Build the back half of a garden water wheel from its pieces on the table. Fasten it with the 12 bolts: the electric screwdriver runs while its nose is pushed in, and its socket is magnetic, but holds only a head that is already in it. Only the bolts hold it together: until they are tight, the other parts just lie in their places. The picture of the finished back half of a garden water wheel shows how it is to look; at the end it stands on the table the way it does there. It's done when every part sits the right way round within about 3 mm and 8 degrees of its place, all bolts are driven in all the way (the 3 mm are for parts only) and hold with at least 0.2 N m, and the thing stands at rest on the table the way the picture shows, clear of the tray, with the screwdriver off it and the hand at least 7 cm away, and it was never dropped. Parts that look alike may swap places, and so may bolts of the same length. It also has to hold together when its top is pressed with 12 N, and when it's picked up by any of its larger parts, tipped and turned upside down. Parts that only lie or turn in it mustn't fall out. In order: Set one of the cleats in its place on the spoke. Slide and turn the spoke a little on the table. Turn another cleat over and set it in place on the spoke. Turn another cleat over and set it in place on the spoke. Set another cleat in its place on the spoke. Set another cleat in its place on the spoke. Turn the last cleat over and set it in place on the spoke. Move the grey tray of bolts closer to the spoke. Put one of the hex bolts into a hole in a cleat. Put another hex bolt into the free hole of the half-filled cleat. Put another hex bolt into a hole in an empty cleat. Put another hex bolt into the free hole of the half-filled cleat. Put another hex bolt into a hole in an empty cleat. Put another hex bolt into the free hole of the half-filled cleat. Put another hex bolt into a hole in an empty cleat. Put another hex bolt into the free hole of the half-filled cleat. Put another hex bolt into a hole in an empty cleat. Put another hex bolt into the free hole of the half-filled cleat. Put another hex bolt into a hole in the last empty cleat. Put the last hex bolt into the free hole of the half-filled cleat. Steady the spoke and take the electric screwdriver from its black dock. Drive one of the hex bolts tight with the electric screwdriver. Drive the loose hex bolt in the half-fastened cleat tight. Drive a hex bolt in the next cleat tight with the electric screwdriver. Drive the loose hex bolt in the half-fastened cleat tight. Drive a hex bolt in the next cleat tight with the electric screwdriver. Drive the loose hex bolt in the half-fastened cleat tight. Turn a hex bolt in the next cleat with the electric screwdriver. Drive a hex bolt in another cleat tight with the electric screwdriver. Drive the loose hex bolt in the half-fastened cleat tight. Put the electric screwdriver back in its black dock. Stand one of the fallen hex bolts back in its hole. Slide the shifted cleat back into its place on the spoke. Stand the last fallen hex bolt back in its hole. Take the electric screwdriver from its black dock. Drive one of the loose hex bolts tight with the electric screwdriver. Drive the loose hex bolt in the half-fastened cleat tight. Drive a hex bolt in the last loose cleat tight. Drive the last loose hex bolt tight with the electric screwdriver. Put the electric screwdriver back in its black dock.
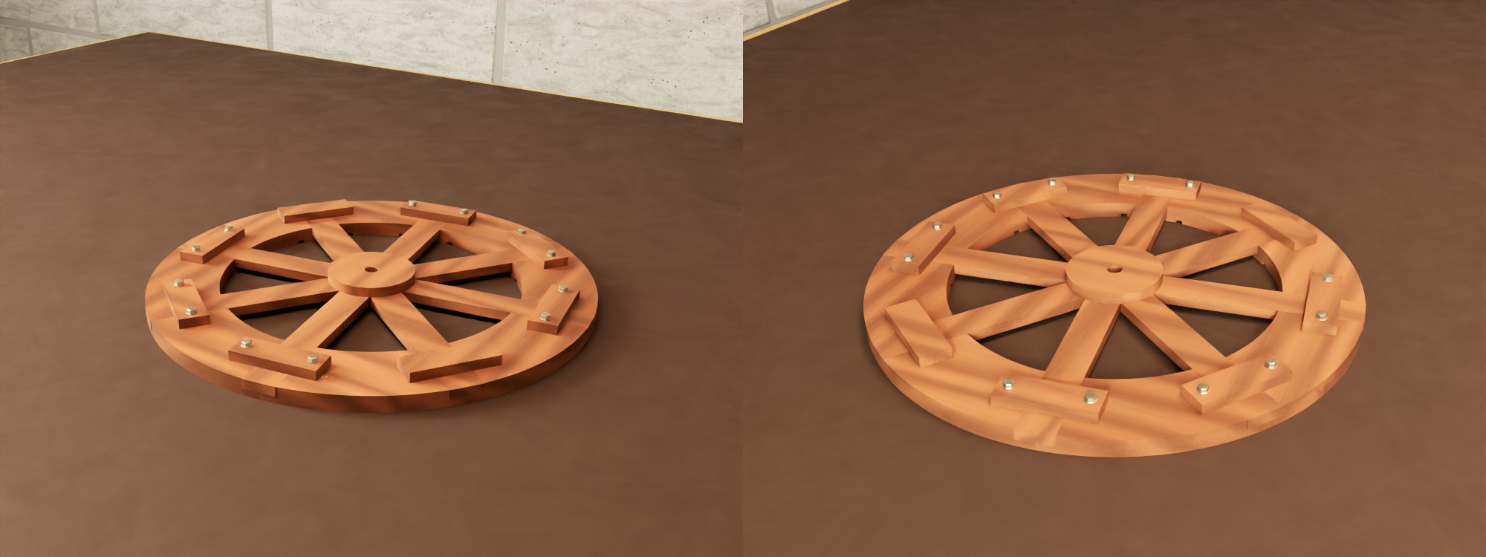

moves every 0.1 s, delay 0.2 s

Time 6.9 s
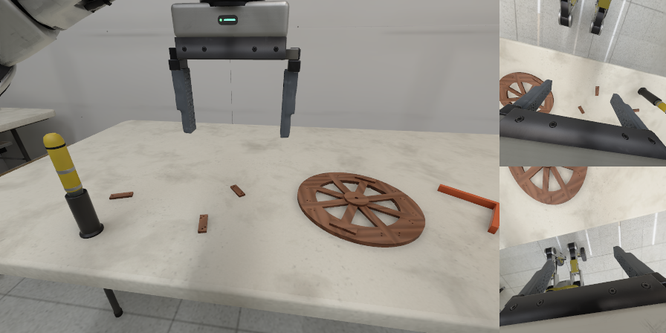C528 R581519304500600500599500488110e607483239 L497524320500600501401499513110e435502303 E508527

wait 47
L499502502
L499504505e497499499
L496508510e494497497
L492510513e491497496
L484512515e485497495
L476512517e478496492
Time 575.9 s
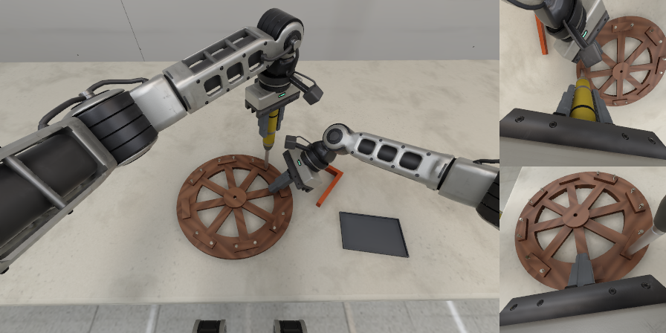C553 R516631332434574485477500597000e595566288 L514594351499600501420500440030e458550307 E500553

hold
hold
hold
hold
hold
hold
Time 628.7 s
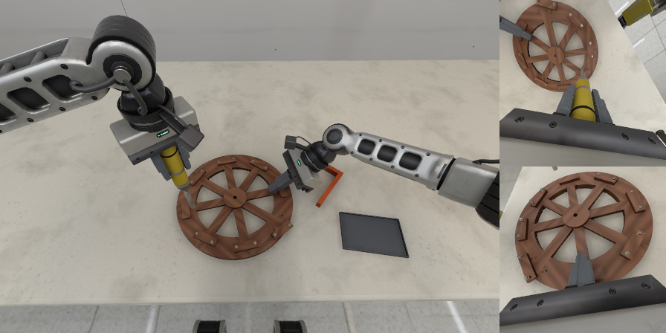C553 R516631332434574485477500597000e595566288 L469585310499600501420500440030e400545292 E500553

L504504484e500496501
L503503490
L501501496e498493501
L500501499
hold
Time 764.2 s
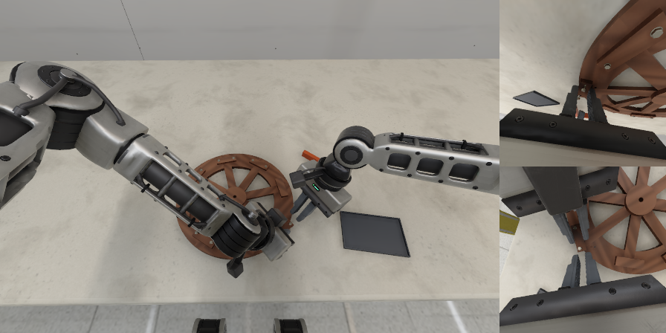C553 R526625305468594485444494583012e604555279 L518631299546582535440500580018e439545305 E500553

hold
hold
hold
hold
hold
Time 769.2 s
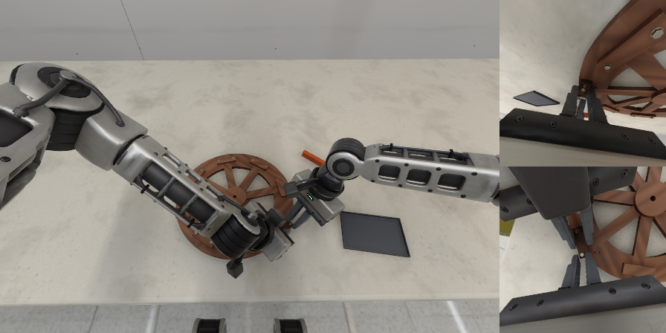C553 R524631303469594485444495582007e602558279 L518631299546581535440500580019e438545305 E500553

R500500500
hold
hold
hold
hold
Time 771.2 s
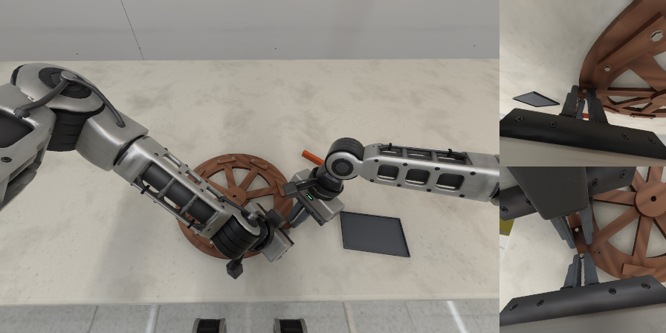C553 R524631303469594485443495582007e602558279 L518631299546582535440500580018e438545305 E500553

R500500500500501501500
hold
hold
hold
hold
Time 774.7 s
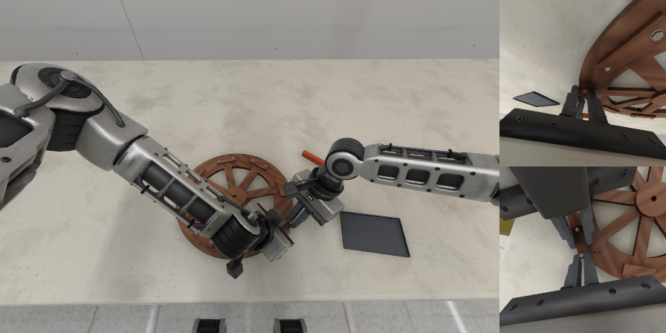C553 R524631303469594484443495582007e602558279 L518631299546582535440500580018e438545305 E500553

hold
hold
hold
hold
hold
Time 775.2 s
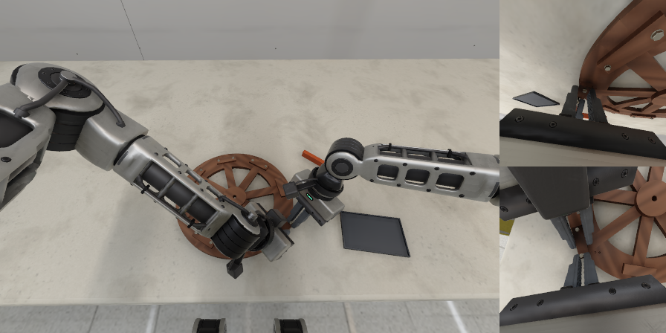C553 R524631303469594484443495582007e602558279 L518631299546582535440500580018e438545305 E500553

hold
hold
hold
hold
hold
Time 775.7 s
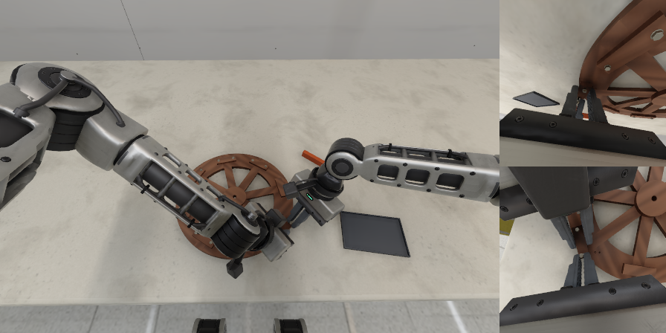C553 R524631303469594484443495582007e602558279 L518631299546582535440500580018e438545305 E500553

hold
hold
hold
hold
hold
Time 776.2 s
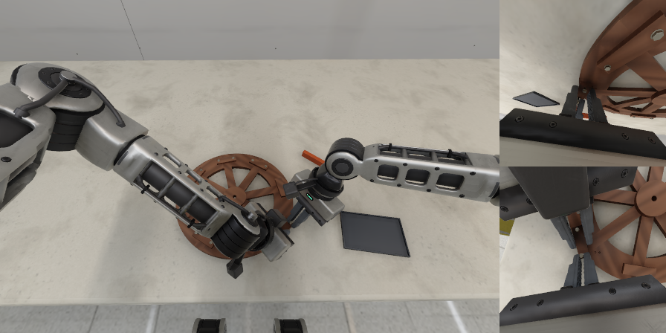C553 R524631303469594484443495582007e602558279 L518631299546582535440500580018e438545305 E500553

hold
hold
hold
hold
hold
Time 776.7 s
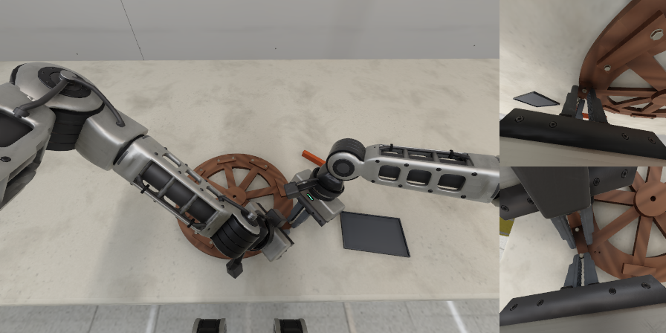C553 R524631303469594485444495582007e602558279 L518631299546582535440500580018e438545305 E500553

hold
hold
hold
hold
hold
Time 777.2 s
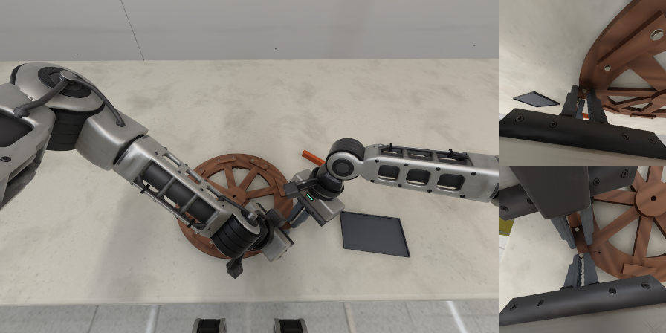C553 R524631303469594485444495582007e602558279 L518631299546582535440500580018e438545305 E500553

hold
hold
hold
hold
hold
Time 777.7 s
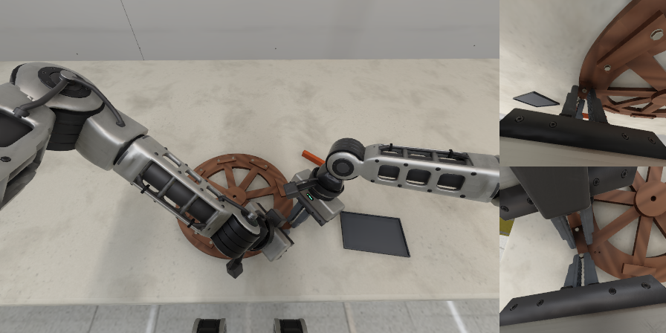C553 R524631303469594485444495582007e602558279 L518631299546582535440500580018e438545305 E500553

hold
hold
hold
hold
hold
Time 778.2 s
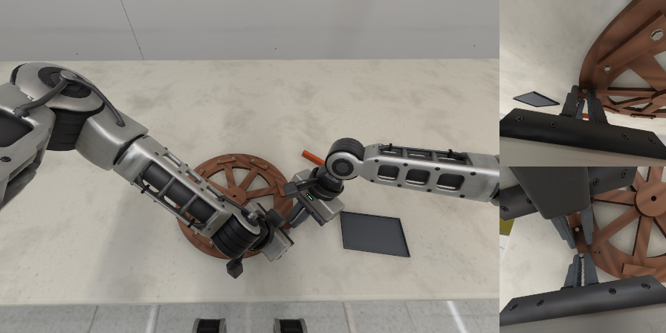C553 R524631303470594484443495582007e602558279 L518631299546582535440500580018e438545305 E500553

R500499500
R500498500
R500497500
R500497500
R500496500
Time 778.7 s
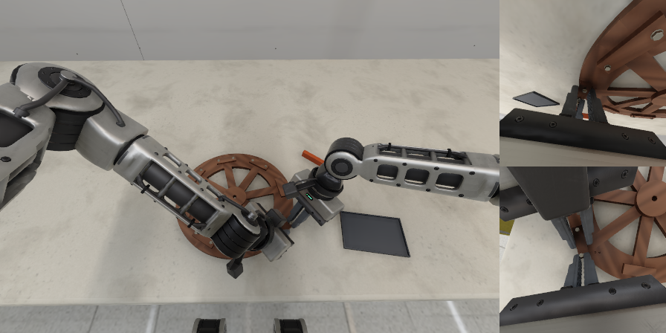C553 R524631303470594484443495582007e602558279 L518631299546582535440500580018e438545305 E500553

R500496500
R499496500
R499495501
R500494501
R501493501
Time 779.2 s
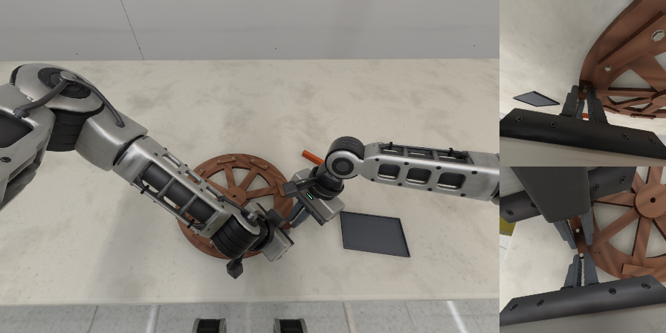C553 R524629302470594484443496582007e602558279 L518631299546582535440500580018e438545305 E500553

R501494501 L499503500
R501495501
hold
R501497501
hold
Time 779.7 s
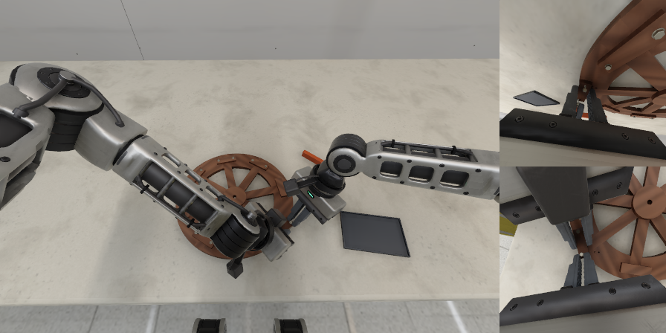C553 R524628302469594484443495582007e603557279 L518631299547581535440500580018e438545305 E500553

hold
hold
hold
hold
hold
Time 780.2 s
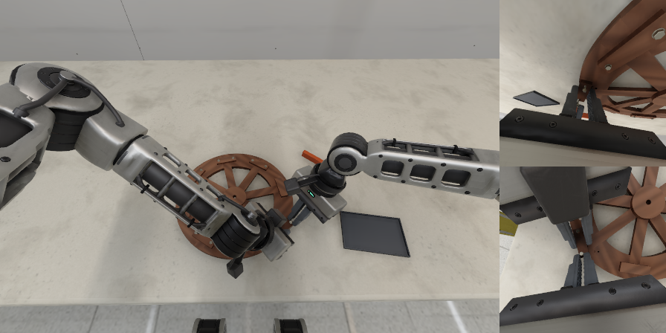C553 R524627303469594484443495582007e603557279 L518631299546582535440500580018e438545305 E500553

hold
hold
hold
hold
hold
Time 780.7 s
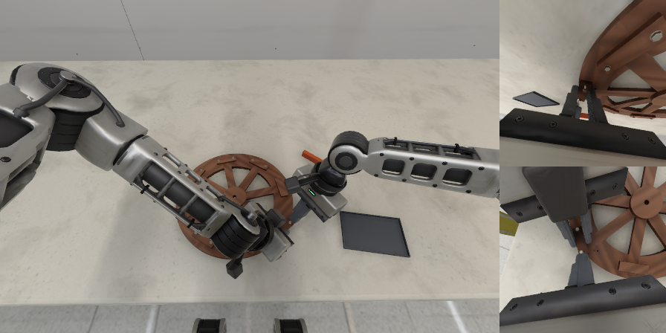C553 R524627303469594484443495582000e603557279 L518631299546582535440500580018e438545305 E500553

hold
hold
hold
hold
hold
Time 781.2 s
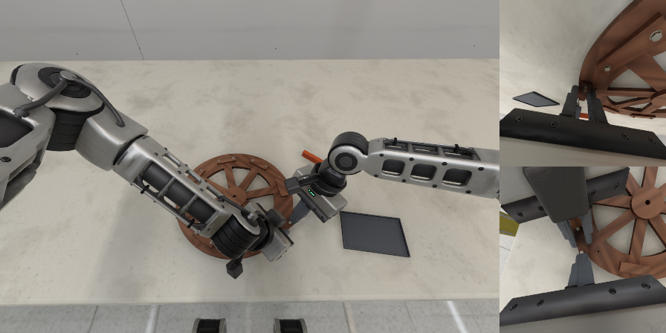C553 R524627303469594484443495582000e603557279 L518631299546582535440500580018e438545305 E500553

hold
hold
hold
hold
hold
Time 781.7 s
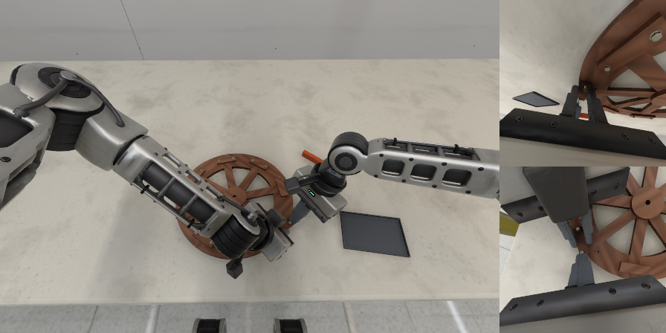C553 R524627303469594484443495582000e603557279 L518631299546582535440500580018e438545305 E500553

hold
hold
hold
hold
hold
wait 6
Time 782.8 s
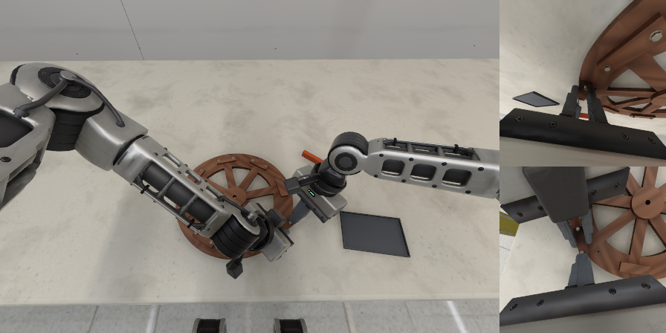C553 R524627303469594484443495582000e603557279 L518631299546582535440500580018e438545305 E500553

hold
hold
hold
hold
hold
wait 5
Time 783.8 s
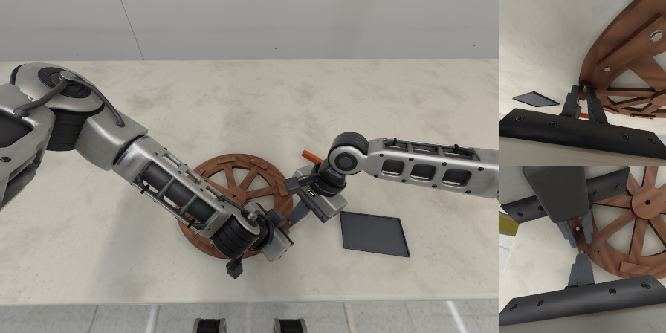C553 R524627303469594484443495582000e603557279 L518631299546582535440500580018e438545305 E500553

hold
hold
hold
hold
hold
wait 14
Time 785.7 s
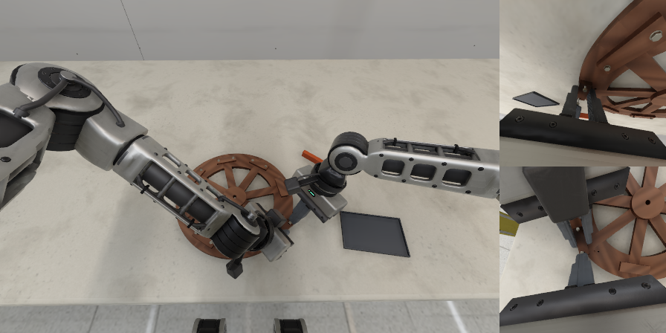C553 R524627303469594484443495582000e603557279 L518631299546582535440500580018e438545305 E500553

hold
hold
hold
hold
hold
hold
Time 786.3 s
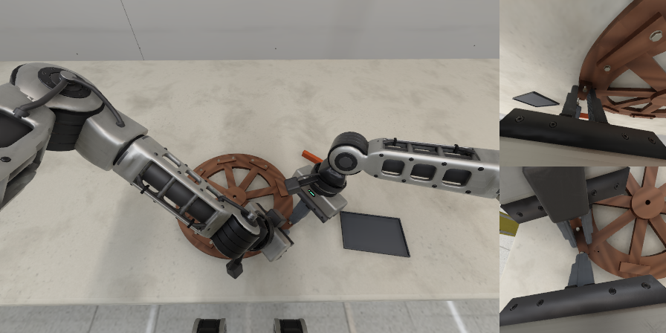C553 R524627303469594484443495582000e603557279 L518631299546582535440500580018e438545305 E500553

hold
hold
hold
hold
hold
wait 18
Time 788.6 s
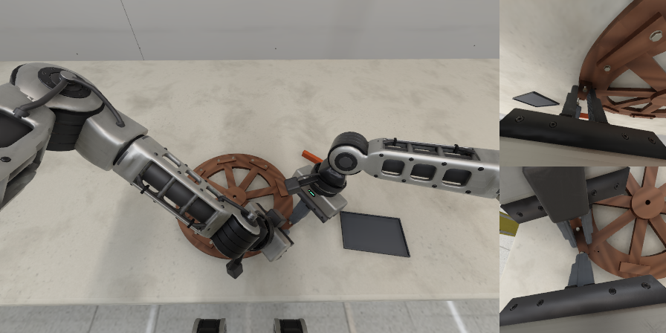C553 R524627303469594484443495582000e603557279 L518631299546582535440500580018e438545305 E500553

hold
hold
hold
hold
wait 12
L500500500500500500500
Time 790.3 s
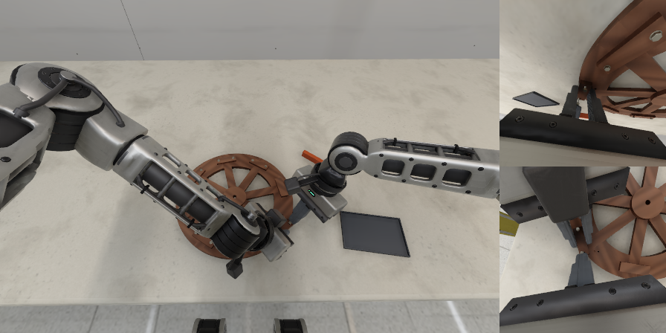C553 R524627303469594484443495582000e603557279 L518631299546582535440500580018e438545305 E500553

hold
hold
hold
hold
hold
hold
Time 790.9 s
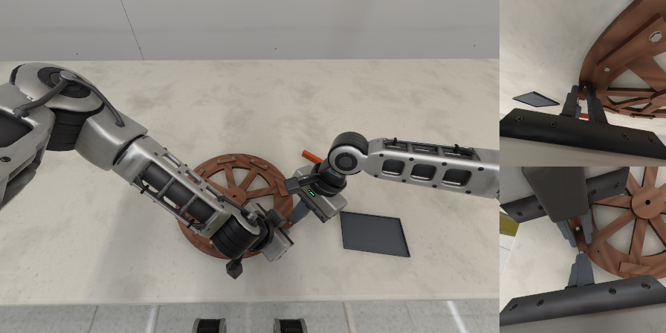C553 R524627303469594484443495582000e603557279 L518631299546582535440500580018e438545305 E500553

hold
hold
hold
hold
hold
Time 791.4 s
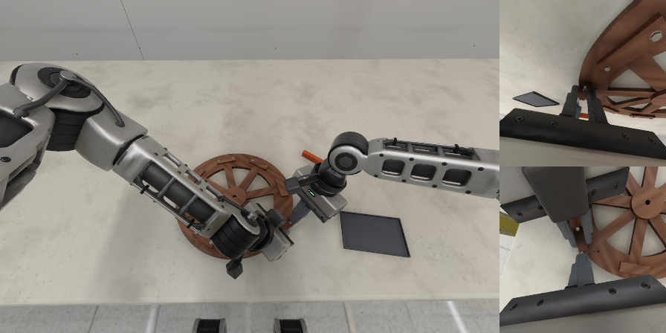C553 R524627303469594484443495582000e603557279 L518631299546582535440500580018e438545305 E500553

hold
hold
hold
hold
hold
hold
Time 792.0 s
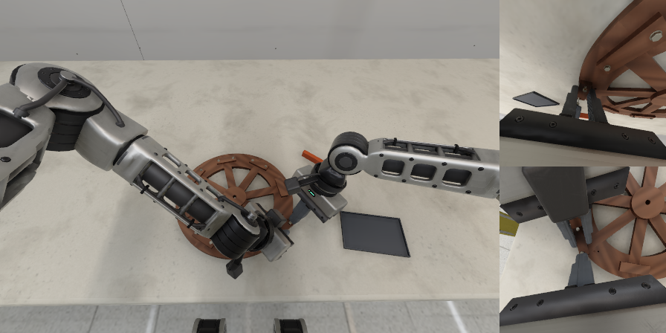C553 R524627303469594484443495582000e603557279 L518631299546582535440500580018e438545305 E500553

hold
hold
hold
hold
hold
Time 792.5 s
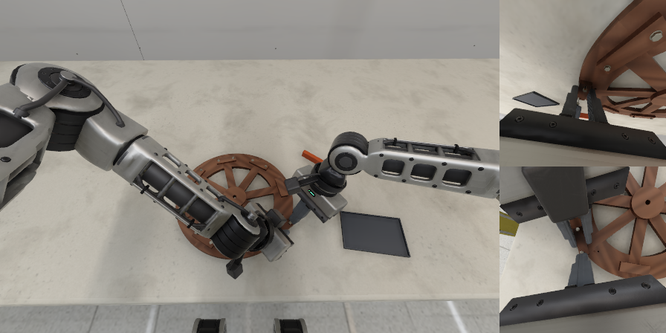C553 R524627303469594484443495582000e603557279 L518631299546582535440500580018e438545305 E500553

hold
hold
hold
hold
hold
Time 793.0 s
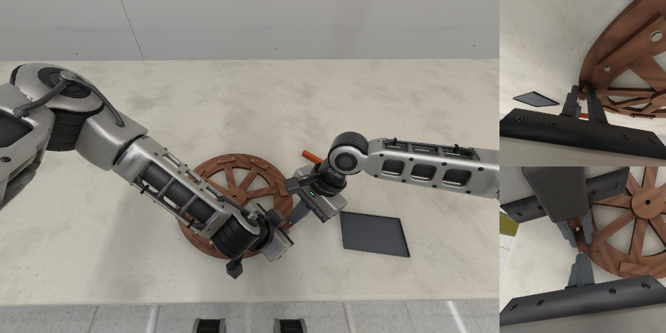C553 R524627303469594484443495582000e603557279 L518631299546582535440500580018e438545305 E500553

hold
hold
hold
hold
hold
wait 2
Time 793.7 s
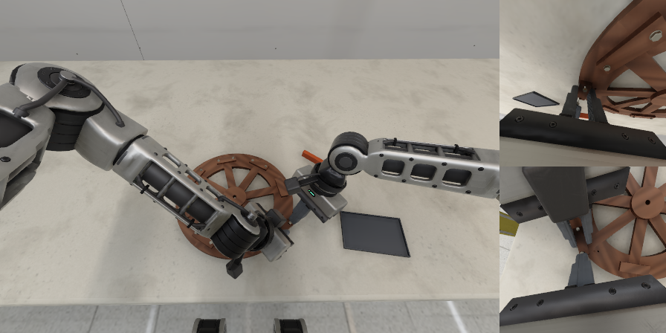C553 R524627303469594484443495582000e603557279 L518631299546582535440500580018e438545305 E500553

hold
hold
hold
hold
hold
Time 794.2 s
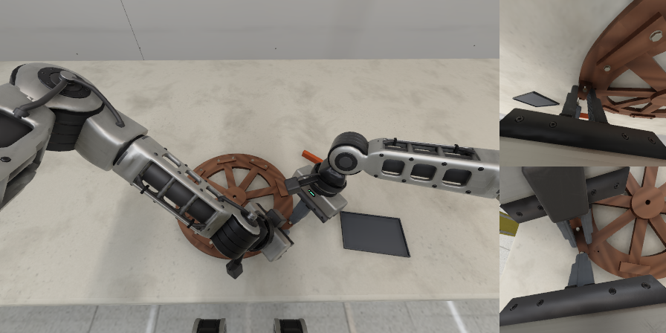C553 R524627303469594484443495582000e603557279 L518631299546582535440500580018e438545305 E500553

hold
hold
hold
hold
hold
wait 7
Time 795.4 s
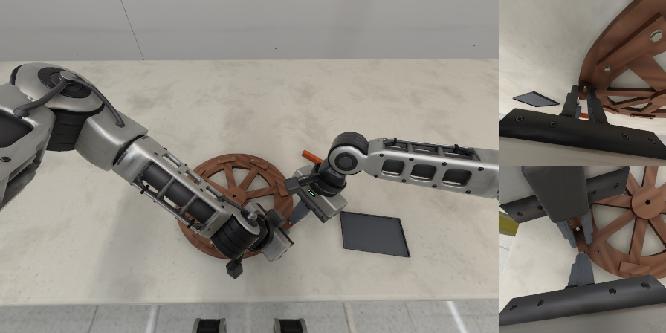C553 R524627303469594484443495582000e603557279 L518631299546582535440500580018e438545305 E500553

hold
hold
hold
hold
hold
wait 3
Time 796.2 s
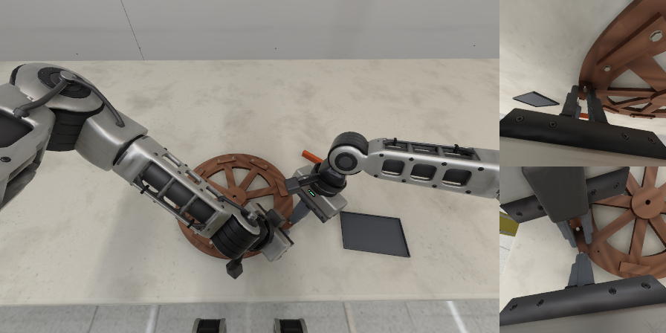C553 R524627303469594484443495582000e603557279 L518631299546582535440500580018e438545305 E500553

hold
hold
hold
hold
hold
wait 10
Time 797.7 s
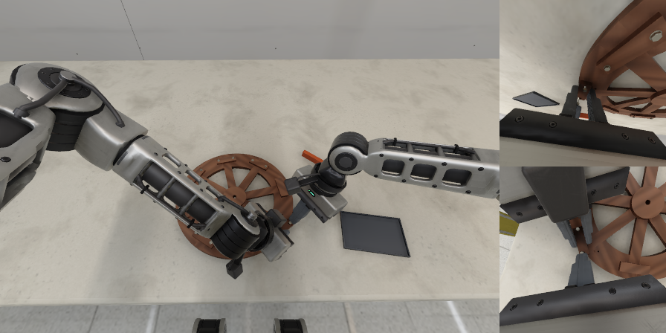C553 R524627303469594484443495582000e603557279 L518631299546582535440500580018e438545305 E500553

hold
hold
hold
hold
hold
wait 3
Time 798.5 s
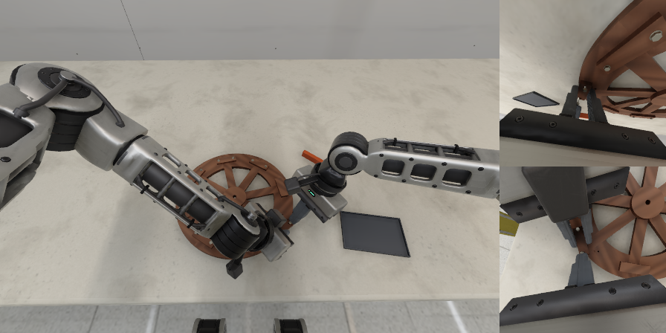C553 R524627303469594484443495582000e603557279 L518631299546582535440500580018e438545305 E500553

hold
hold
hold
hold
hold
